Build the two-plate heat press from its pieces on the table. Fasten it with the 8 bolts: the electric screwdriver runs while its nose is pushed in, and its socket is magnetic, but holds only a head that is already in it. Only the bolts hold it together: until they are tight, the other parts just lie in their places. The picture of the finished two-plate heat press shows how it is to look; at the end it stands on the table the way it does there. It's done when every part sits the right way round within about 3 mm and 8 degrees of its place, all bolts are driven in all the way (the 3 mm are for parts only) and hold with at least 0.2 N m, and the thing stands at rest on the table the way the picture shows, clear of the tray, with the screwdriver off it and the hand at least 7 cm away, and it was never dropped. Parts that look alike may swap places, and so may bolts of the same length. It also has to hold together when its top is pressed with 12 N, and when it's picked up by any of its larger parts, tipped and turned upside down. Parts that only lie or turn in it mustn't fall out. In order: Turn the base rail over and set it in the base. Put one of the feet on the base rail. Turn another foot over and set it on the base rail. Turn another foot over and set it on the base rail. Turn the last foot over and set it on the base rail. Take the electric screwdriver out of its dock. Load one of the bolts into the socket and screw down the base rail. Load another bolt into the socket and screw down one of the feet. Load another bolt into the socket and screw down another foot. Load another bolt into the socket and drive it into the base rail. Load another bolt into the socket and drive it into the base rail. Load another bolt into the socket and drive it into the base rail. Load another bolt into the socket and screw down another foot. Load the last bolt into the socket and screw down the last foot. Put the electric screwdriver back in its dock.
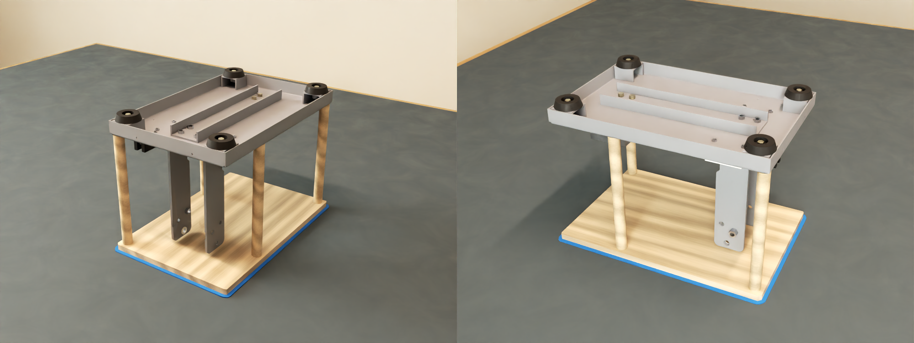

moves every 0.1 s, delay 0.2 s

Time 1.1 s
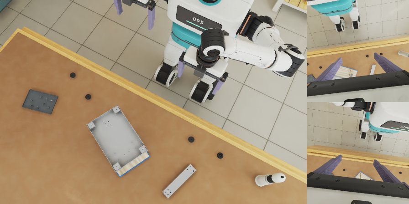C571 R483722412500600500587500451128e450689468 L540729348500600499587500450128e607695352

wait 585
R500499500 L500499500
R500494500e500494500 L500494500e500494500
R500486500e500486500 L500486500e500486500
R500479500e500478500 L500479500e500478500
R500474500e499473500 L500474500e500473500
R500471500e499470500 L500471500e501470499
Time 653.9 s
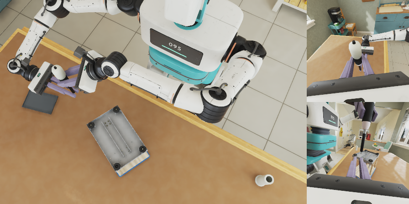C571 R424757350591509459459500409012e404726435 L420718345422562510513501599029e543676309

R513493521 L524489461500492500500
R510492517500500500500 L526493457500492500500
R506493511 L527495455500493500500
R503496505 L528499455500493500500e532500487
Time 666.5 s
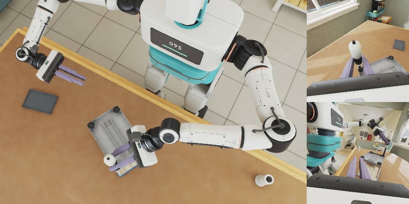C571 R431754361591509459459500409012e406720447 L462740275426561472466501594029e587689290

hold
hold
L500512500
hold
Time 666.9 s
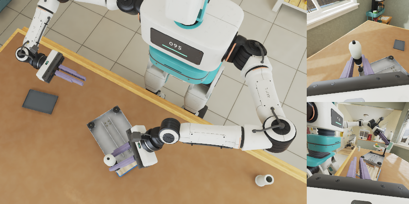C571 R431754361591509459459500409012e406720447 L462740275426561472466501594029e587689290

hold
hold
hold
hold
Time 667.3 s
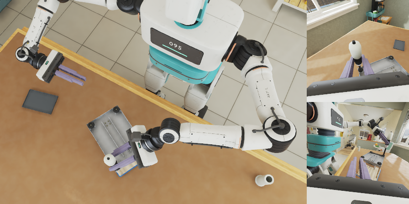C571 R431754361591509459459500409012e406720447 L462740275426561472466501594029e587689290

hold
hold
hold
hold
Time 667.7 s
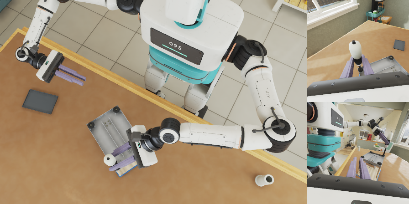C571 R431754361591509459459500409012e406720447 L462740275426561472466501594029e587689290

hold
hold
hold
hold
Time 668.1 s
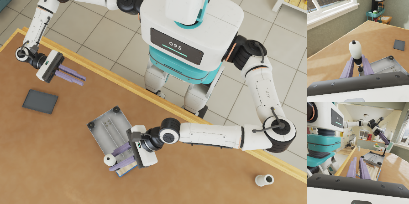C571 R431754361591509459459500409012e406720447 L462740275426561472466501594029e587689290

hold
hold
hold
hold
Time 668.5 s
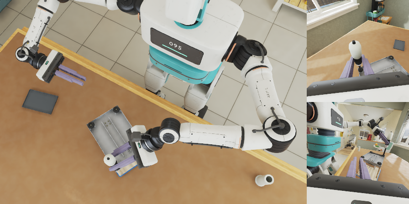C571 R431754361591509459459500409012e406720447 L462740275426561472466501594029e587689290

hold
hold
hold
hold
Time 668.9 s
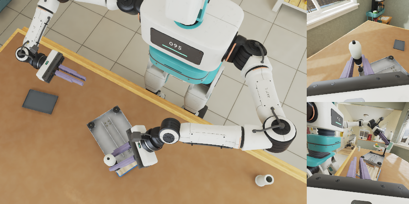C571 R431754361591509459459500409012e406720447 L462740275426561472466501594029e587689290

hold
L500510499
L500508499
L499506499
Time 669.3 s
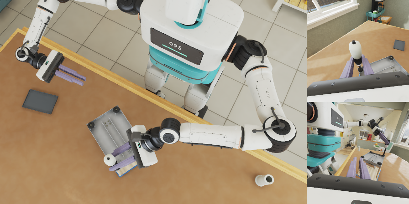C571 R431754361591509459459500409012e406720447 L462740275426561472466501594029e587689290

L499503500
L500500501500500500500
L500500501
L500500500
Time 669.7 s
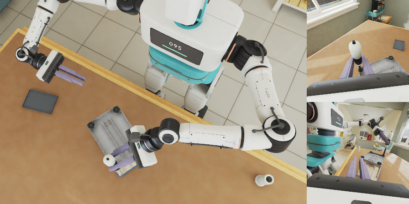C571 R431754361591509459459500409012e406720447 L462739275426562472466501594029e587689290

L499500500
hold
L500500501
Le500497501
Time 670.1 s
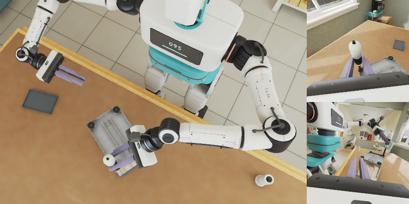C571 R431754361591509459459500409012e406720447 L462739275426562473466501594029e587689290

hold
hold
hold
hold
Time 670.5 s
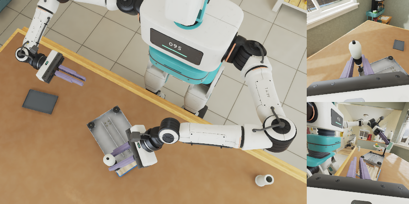C571 R431754361591509459459500409012e406720447 L462739275426562473466501594029e587688290

L500499500
L500497500
L500496500
L500494500
L500493499
L500493499
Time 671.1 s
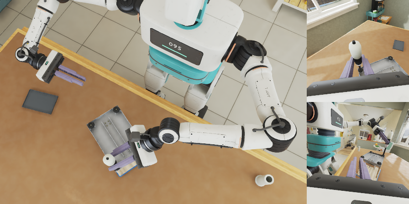C571 R431754361591509459459500409012e406720447 L462738276426562473466501594029e587687291

L500494499
L499494500
L499495501
L499497500
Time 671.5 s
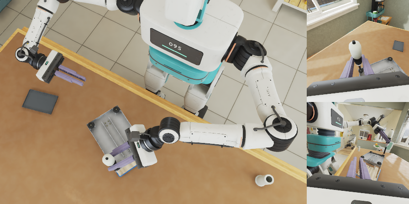C571 R431754361591509459459500409012e406720447 L462735275426562473466501594029e587687291

L499498500
hold
hold
hold
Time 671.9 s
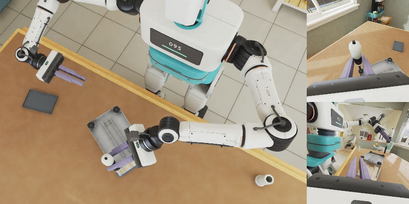C571 R431754361591509459459500409012e406720447 L461735275426562473466501594029e586686291

hold
hold
hold
hold
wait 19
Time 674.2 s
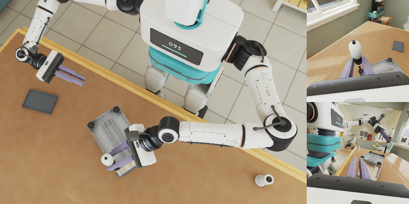C571 R431754361591509459459500409012e406720447 L461735275426562473466501594029e586686291

hold
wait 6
L501500500
L500502501
L501504501
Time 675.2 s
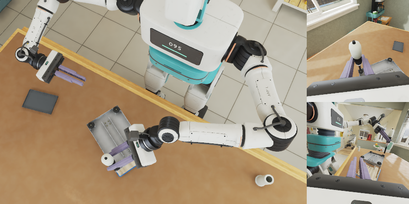C571 R431754361591509459459500409012e406720447 L462735275426562473466501594029e587686291

L501505501
L501504501
L501504501
L501503500
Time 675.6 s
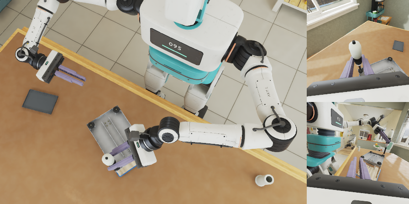C571 R431754361591509459459500409012e406720447 L462737276426562473466501594029e587687291

L501502499
L500503499
L500504499
hold
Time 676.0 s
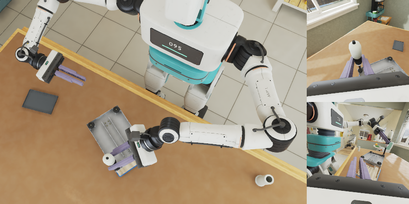C571 R431754361591509459459500409012e406720447 L462738276426562473466500594029e587688290

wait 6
L500502499
L500500499
L500498499
L500497499
hold
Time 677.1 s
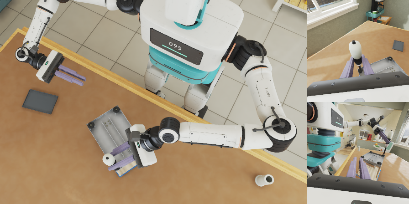C571 R431755361591509459459500409012e406720447 L462738275426562473466501594029e587688290

L500499500
L500502501
L501504501
L501503501
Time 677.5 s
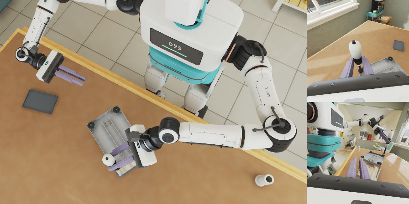C571 R431754361591509459459500409012e406720447 L462738275426562473466501594029e587688290

L500502500
hold
hold
hold
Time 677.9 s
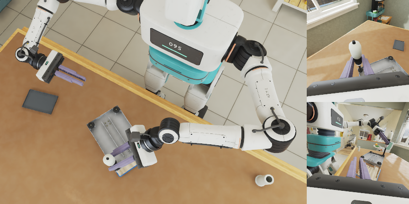C571 R431754361591509459459500409012e406720447 L462739275426562473466501594029e587689290

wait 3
Le500497501
L500500500
L500501500
L500503500
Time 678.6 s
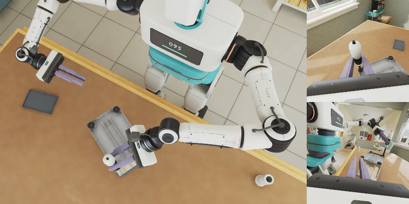C571 R431754361591509459459500409012e406720447 L462739275426562473466501594029e587688290

L500504500
L500506500
L500507500501500499500
L500507500
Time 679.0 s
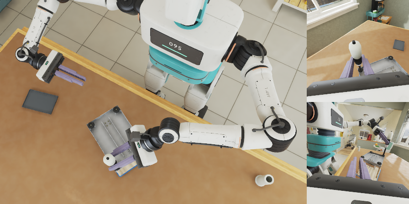C571 R431754361591509459459500409012e406720447 L462739276426562472466501594029e587688290

L501507500
L501507500
L500507500
hold
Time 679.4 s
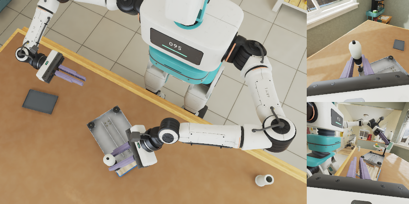C571 R431754361591509459459500409012e406720447 L462740276426562473466501594029e587688290

hold
hold
L501507500
hold
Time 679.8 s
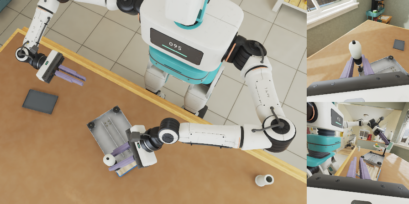C571 R431754361591509459459500409012e406720447 L462740276426562473466501594029e587688290

L501507499
L500507499
hold
L500507500
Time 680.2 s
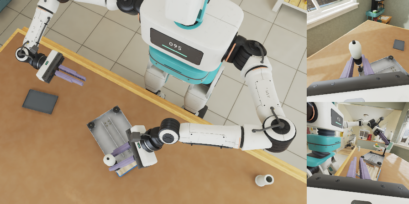C571 R431754361591509459459500409012e406720447 L462740275426562473466501594029e587689290

L500507500
L500508500
hold
hold
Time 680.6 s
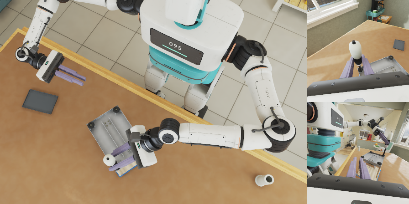C571 R431754361591509459459500409012e406720447 L462740275426562473466501594029e587689290

hold
hold
hold
hold
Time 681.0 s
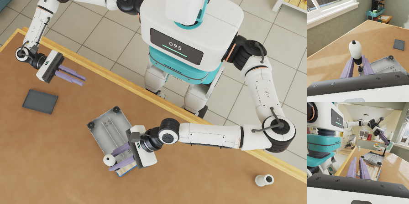C571 R431754361591509459459500409012e406720447 L462740275426562473466501594029e587689290

hold
hold
hold
hold
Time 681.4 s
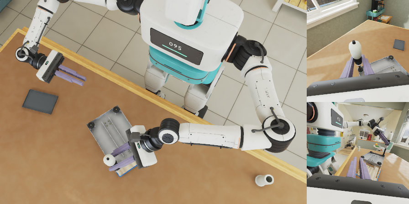C571 R431754361591509459459500409012e406720447 L462740275426562473466501594029e587689290

hold
hold
hold
L500507501
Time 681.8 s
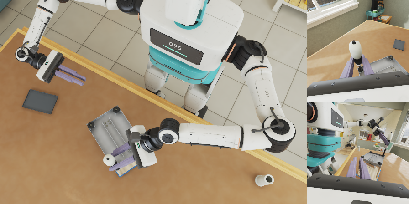C571 R431754361591509459459500409012e406720447 L462740275426562473466501594029e586689290

hold
L500507500
hold
hold
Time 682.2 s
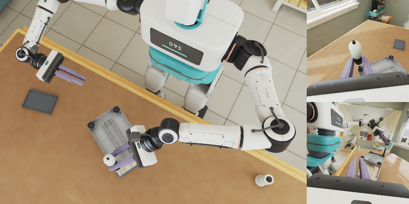C571 R431754361591509459459500409012e406720447 L462741276426562472466501594029e586689290

L501507500
L500507500
hold
hold
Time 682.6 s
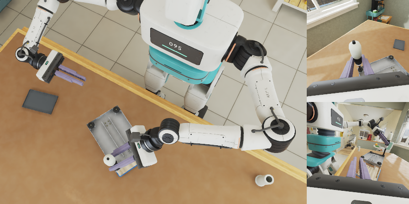C571 R431754361591509459459500409012e406720447 L462741276426562473466501594029e587689290

hold
hold
hold
hold
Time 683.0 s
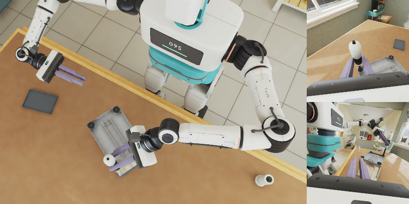C571 R431754361591509459459500409012e406720447 L462741275426562473466501594029e586689290

hold
hold
hold
L500507500501500499500
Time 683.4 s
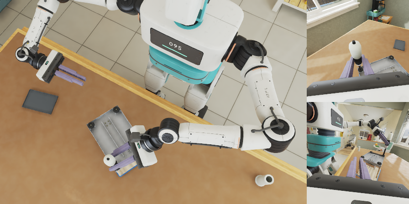C571 R431754361591509459459500409012e406720447 L462741276427562472466501594029e586689290

hold
hold
hold
hold
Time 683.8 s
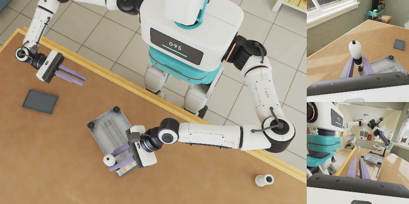C571 R431754361591509459459500409012e406720447 L462741275427562472465501594029e586689290

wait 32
L500506500
L501503500
L501499500
L504490500
L509481499
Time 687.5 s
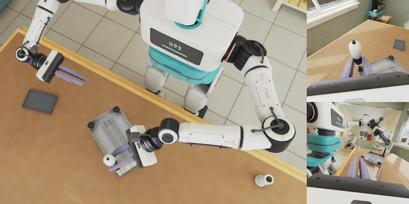C571 R431754361591509459459500409012e406720447 L462740275427562472465501594029e587689290

L520473500e518485506
L528475500
L539481498
L548486497
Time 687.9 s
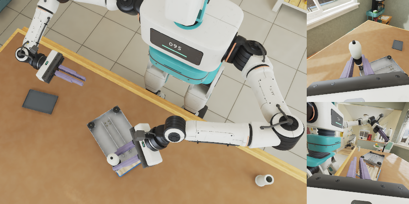C571 R431754361591509459459500409012e406720447 L470731275427563473465501594029e594685292

L555490496
L556494496e554512518
L554497496
L551498497500499500500
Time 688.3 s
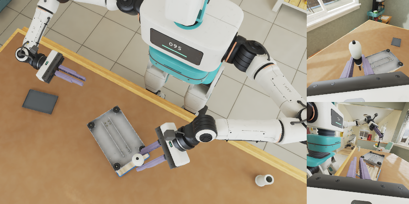C571 R431754361591509459459500409012e406720447 L495727273427563473465501594029e617688298

L549499498500498500500
L548499498500498500500
L548499497500497500500
L550500497500497500500
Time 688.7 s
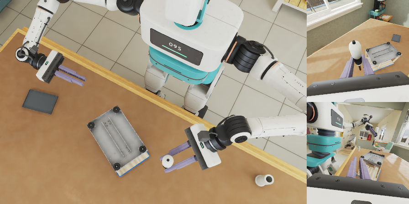C571 R431754361591509459459500409012e406720447 L517726272428562471463500593029e636697308

L552502497500496500500
L554505497500496500500
L555505496500496499500
L556506495500496499500e520530538
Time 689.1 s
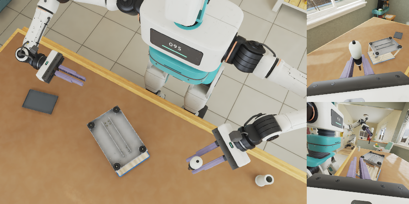C571 R431754361591509459459500409012e406720447 L539728271429562467458500591029e650709323

Re500497499 L555505493500496500500
L554505493500496500500e510528534
L553507494500496500500
L552510494500496500500
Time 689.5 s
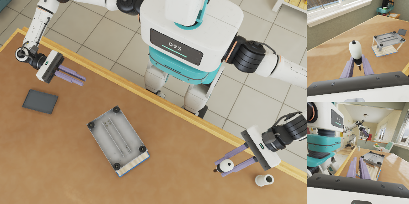C571 R431754361591509459459500409012e406720447 L560729269431562463453501588029e657721339

L552510494500496499500
L552511493500496499500e501518524
L553511493500495500500
L555512493500494500500
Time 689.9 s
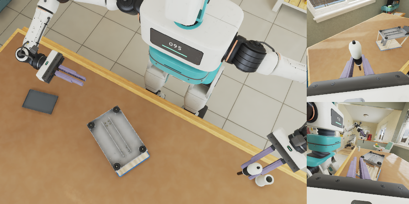C571 R431754361591509459459500409012e406720447 L582734266433562459449501586029e658730352

L553515496500494500500e498513521
L549518497500494500500
L541522498500493500500
L533525498500493499500e496512518
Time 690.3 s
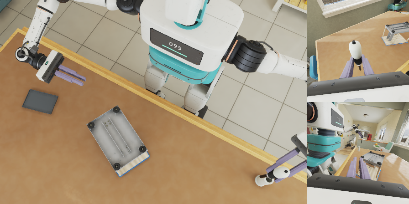C571 R431754361591509459459500409012e406720447 L607742264437561453441500581029e657736361

L522523499500495499500
L513519500500497500500
L506515500500498500500
L502509500
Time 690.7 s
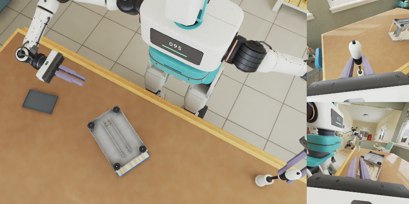C571 R431754361591509459459500409012e406720447 L615750264440562449436501577029e656740367

L500504500
hold
hold
hold
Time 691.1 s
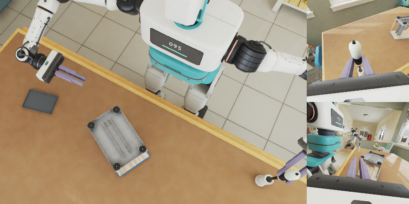C571 R431754361591509459459500409012e406720447 L616753264440562449435501576029e655741368

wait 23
L500501500
L499504500
L498510500
L498518500e497508504
L499523500
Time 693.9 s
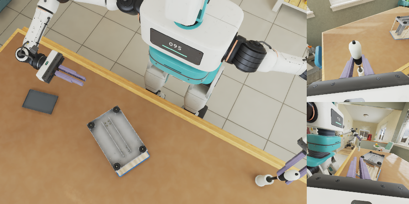C571 R431754361591509459459500409012e406720447 L615755264440562449435501576029e655741369

L500526500
L500528500e495509506
L499529501
L499524500
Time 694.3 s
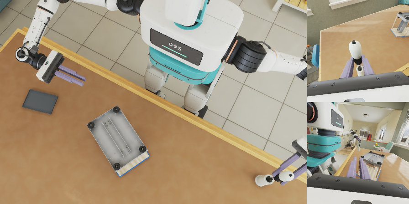C571 R431754361591509459459500409012e406720447 L615765263440562449435501576029e653745371

L501517500
L501511500e501496503
L501509501
L500508501e503493503
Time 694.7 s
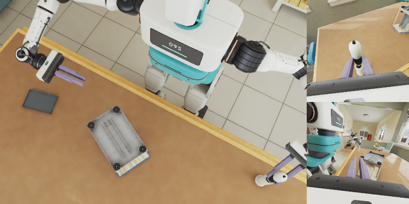C571 R431754361591509459459500409012e406720447 L615775263440562449435501576029e653746373

L500507500
L500506501e504493502
L500504501
L500503501e503494500
